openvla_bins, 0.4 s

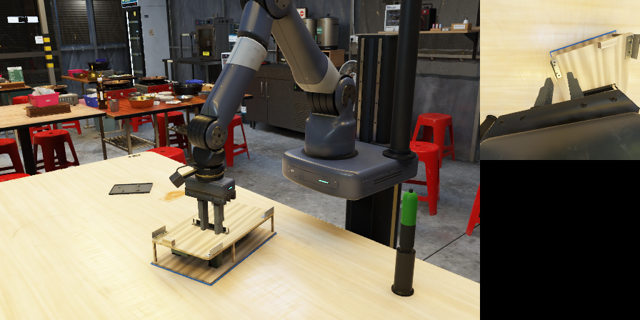R -66 154 1021, 2 95 30, -83 -15 53, 30. Base. Camera 1332, -3 -96 -29

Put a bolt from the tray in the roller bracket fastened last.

128 128 128 128 128 128 69 134 71 128
